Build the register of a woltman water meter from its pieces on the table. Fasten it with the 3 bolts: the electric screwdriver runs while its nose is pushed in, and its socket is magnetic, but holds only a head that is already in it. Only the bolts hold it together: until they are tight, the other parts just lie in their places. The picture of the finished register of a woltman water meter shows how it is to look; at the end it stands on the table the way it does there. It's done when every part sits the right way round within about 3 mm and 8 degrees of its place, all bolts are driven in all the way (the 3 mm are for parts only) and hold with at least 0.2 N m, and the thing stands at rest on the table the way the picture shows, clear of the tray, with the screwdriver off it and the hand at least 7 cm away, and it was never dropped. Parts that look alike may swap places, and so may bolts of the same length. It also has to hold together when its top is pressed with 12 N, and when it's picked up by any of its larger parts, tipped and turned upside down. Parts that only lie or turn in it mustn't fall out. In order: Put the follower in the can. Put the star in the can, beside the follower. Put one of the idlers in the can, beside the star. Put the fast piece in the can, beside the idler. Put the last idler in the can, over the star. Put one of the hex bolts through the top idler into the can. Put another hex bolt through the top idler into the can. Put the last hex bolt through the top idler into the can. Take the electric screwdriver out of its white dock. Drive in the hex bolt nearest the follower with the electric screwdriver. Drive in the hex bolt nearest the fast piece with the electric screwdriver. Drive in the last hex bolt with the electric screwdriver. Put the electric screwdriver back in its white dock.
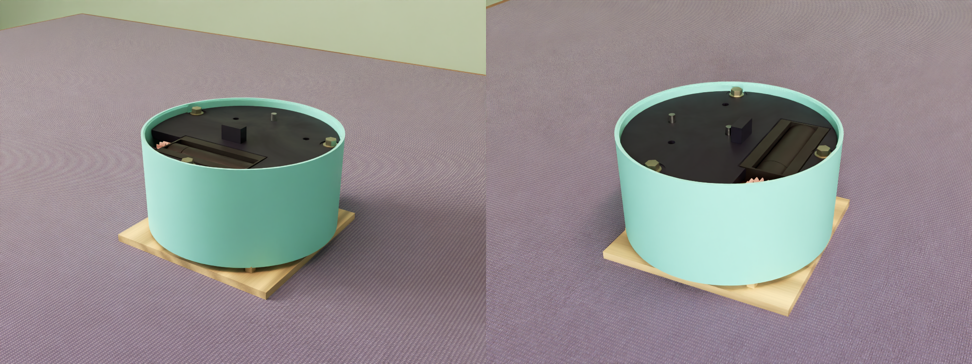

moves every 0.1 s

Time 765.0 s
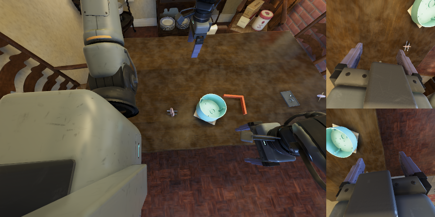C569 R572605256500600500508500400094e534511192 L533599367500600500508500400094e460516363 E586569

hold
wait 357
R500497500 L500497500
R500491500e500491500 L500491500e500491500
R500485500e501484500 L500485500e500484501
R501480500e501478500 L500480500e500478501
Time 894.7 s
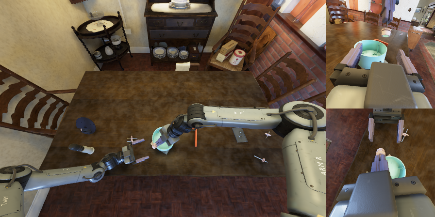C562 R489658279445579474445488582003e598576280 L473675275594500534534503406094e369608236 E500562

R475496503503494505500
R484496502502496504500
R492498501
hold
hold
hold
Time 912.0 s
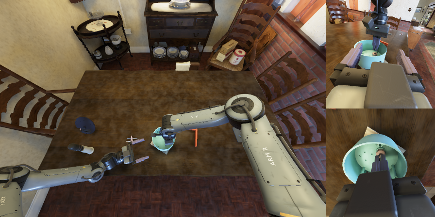C562 R506696291500600500517500401003e563579289 L473673275594500534534503406094e368607236 E500562

hold
hold
hold
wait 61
R500498500
R500495500
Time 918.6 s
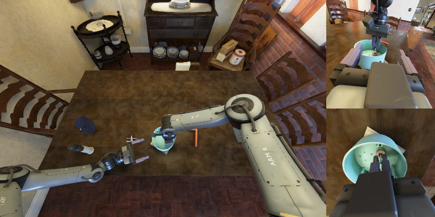C562 R506695291500600501517501401010e563579289 L473673275594500534534503406094e369607236 E500562

R500490500
R499485500
R499479500
R500472500
R502469500500502499540
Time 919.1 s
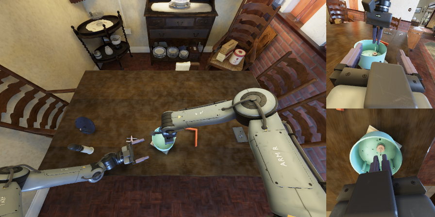C562 R505684291500600501517501401010e565572289 L473673275594500534534503406094e369607236 E500562

R505469501500505499540
R511473502500509500540
R521480503500516500540
R532488503500523500535
R540496505499530500500
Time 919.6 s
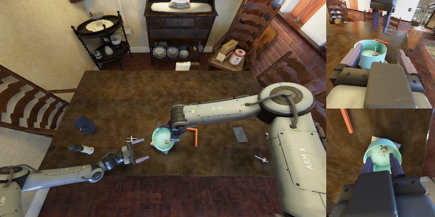C562 R517672292500600501486501401052e577565288 L473673275594500534534503406094e369607236 E500562

R546501506499535500500
R548503506500536500500
R549504506500536500500
R549505506500537499500e540502480
R549505505500537499500
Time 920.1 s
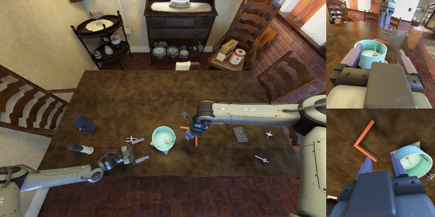C562 R544673296501600501425501434052e602565278 L473672275594500534534503406094e368606236 E500562

R550503505500536500500
R551502505500537500500
R549503504500537500500e532501473
R548503504500536500500
R548503502500534499500
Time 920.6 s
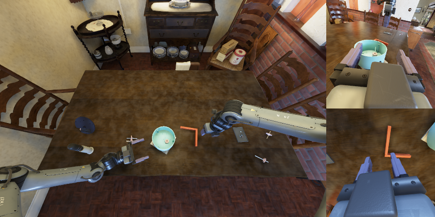C562 R571675298500600500400500499052e621568263 L473672275594500534534503406094e368606236 E500562

R548504497500532499500
R547505492500531500500
R546506486500529500500
R545508483500526500500
R545509482500525500500e518501466
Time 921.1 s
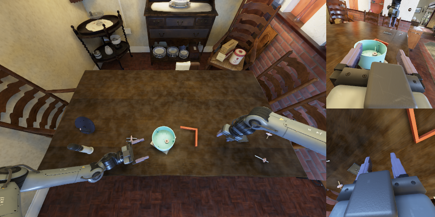C562 R597679292500600500415500552052e635571244 L473672275594500534534503406094e368607236 E500562

R545509481500525500500
R545509481500525500500
R545510480500525500500
R545509481500525500500
R544509482500525499500
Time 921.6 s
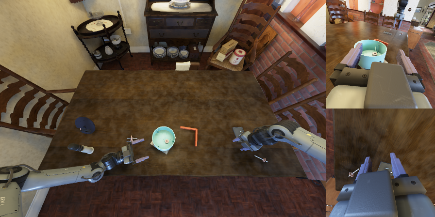C562 R622684281500600500449500586052e642573226 L473673275594500534534503406094e368607236 E500562

R543510482500524499500
R544510482500525500500
R545509481500525500500
R544508481500525500500
R543508480500525500500
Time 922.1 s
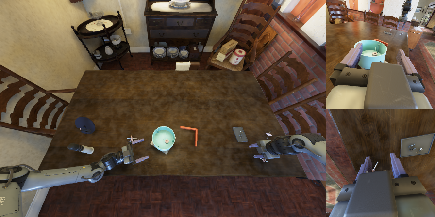C562 R647689271499600499496500600052e644573214 L473673275594500534534503406094e368607236 E500562

R543508480500525500500
R544508480500525499500
R545507481500525499500
R543507482500523500500
R538506485500520500500
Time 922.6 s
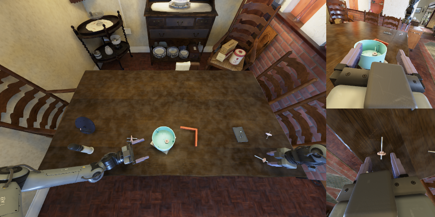C562 R671694260499600499541501591052e645574211 L473673275594500534534503406094e368607236 E500562

R531505488500517500500
R521504492500512500500
R512503495500507499500
hold
hold
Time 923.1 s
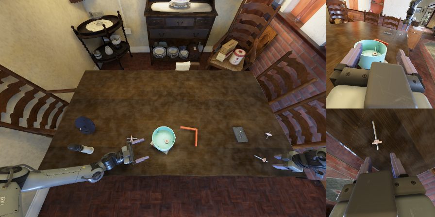C562 R679695257500600500555500583052e644575213 L473673275594500534534503406094e368607236 E500562

R500500500500500500500
hold
hold
R500500500
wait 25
R500500500500500500470
R500502500
R499506500
R497511500
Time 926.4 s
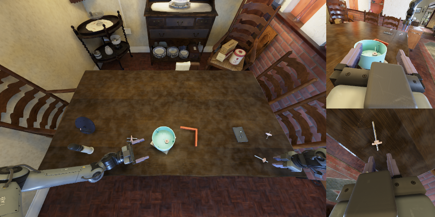C562 R679697257500600500555501583027e644575214 L473673275594500534534503406094e368607236 E500562

R495515501500501500500
R494517501
R494518501
R496516500
R497513499
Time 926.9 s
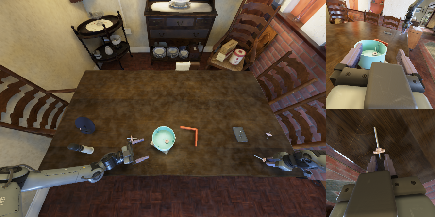C562 R676706258499600500556501583022e643579219 L473673275594500534534503406094e368607236 E500562

R499509499
R501505500
R501502501
hold
hold
R500500500500501500478
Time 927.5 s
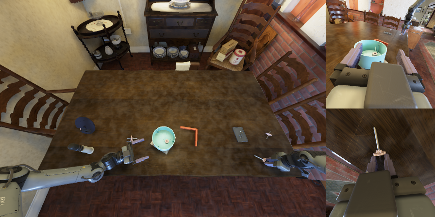C562 R676708257500600500556500583022e643581221 L473673275594500534534503406094e368607236 E500562

R500500500
hold
hold
hold
hold
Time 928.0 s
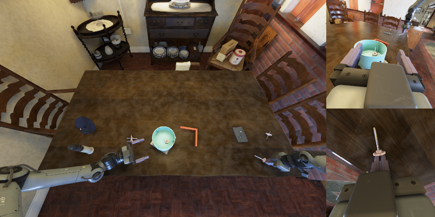C562 R676708257500600500557500582004e643581221 L473673275594500534534503406094e368607236 E500562

hold
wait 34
L500500500500500500460
R500497500 L501500500500500501460
R500493500 L504499500501501503460
R497489501500499500500 L507498500502501505500
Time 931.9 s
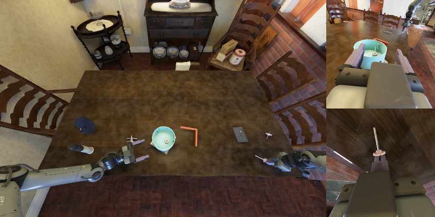C562 R676706257500600500557500582004e643580220 L474673275594503533533505406075e368606237 E500562

R494485502500499501500 L509498499502502507460
R485484502501499504500 L512497499502503509463
R475484503502498506500 L515496500503504510500
R464487504502497508500 L516496500503504511500
R454490505502496511500 L516495501503504511500e498492504
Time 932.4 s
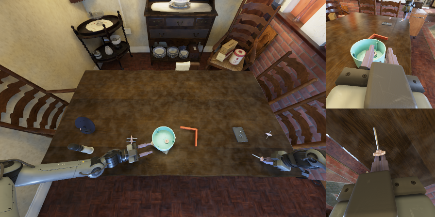C562 R662698259490599502553504585004e645575212 L482671275594518528525515404030e367601240 E500562

R449493505502496513500 L515495500503505511500
R448494505503496513500 L514495499503505511500
R448494505504496513500 L515494500503505511500
R448494505504496513500 L515495499503505511500
R448494504503496513500 L515496499503505510500
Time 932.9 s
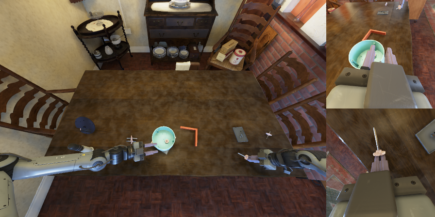C562 R633694262466594506544510589004e645573207 L490668274591536521512525404030e368596245 E500562

R447493505504496513500 L515496499503506510500
R447493506504496513500 L515495499503506511500
R447493505504496513500 L514494499502506511500
R447493505505496513500 L513495500502506510500
R447493504505496512500 L514495500503507510500
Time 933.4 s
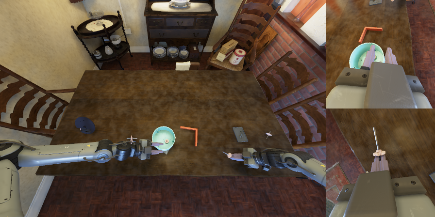C562 R604691264444582510534512593004e645574208 L498665274584553513495531405030e373592255 E500562

R448494504505497512500 L515495500503507510500
R448493505505497513500 L514494500502507510500
R448493505505497513500 L514494499502507510500e521485526
R449492506506497512500 L514494499502507510500
R450492505506497512500e497508518 L514495498501507510500
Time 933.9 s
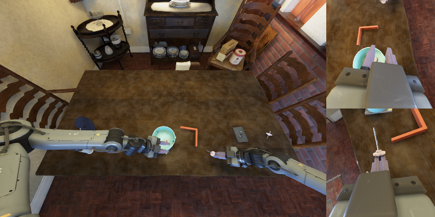C562 R575686267426566513526510596004e644577214 L506662274574567505476532408030e384585268 E500562

R450492505505498512500 L514494498501508509500
R449493506506498512500 L514495499502508509500
R448495504506498512500 L513496499502508509500
R449493505506498512500 L514495499501508509500
R449491507506498512500e489520526 L514494499501508509500
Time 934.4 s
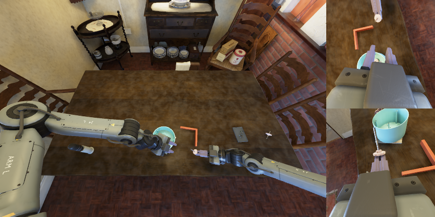C562 R546683270412545515520505598004e640586226 L513660273561579496457529414030e400576280 E500562

R455491506506498511500 L512494499501508508500
R462492504505499509500 L510495499500507507500
R472495502504500507500 L508496499500505505500
R481497501503500505500 L505498500500503504500
R490498501 L503499499500502502500
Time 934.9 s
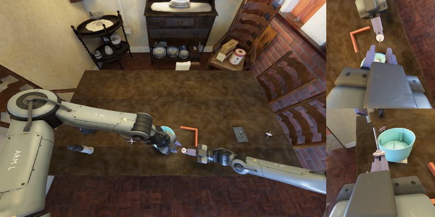C562 R529679271406531517518500598004e635595235 L518657273552585491446524419030e412569285 E500562

R497499501
L500500500
hold
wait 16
L501501500500500500486
L503505500e505500501
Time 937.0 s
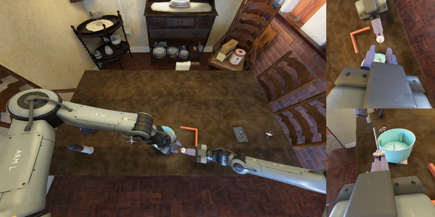C562 R529680272407531517518500598004e635596235 L518658273552585491446524419030e413570285 E500562

L506510500
L508514500
L509516498
L508513498500501500500
L506510499
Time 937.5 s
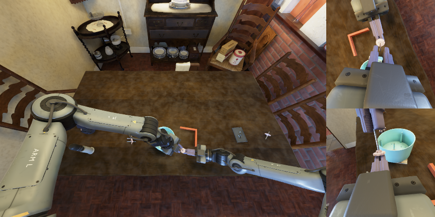C562 R529682272407531517518500598004e634597236 L522667272552585490445524420016e418576286 E500562

L504506500
L502503500
hold
hold
L500499500500500500484
hold
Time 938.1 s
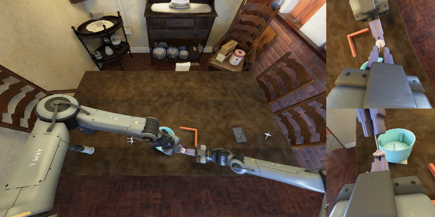C562 R529682272407531517518500598004e634597236 L523668272552585490445524420016e419578286 E500562

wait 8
R500500500
hold
hold
hold
hold
hold
hold
R500500500500500500520
hold
